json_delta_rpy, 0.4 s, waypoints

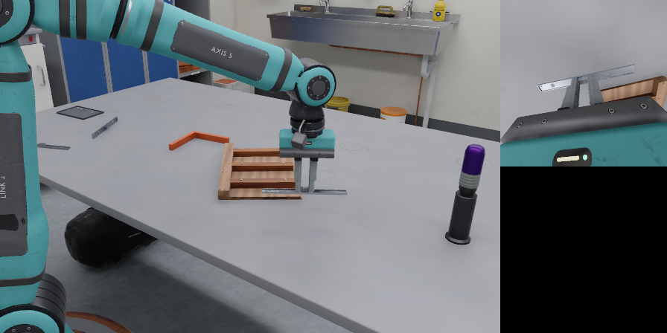R 626 -158 78, 0 0 -100, -80 59 0, 17. Base. Camera 40 -858 526, 49 77 -41, 84 -54 -1

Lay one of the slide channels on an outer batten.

{"arm": {"position": {"x": -0.5, "y": 129.3, "z": 7.7}, "rotation": {"roll": 0.8, "pitch": -0.3, "yaw": 2.6}, "grip": 0.00}}
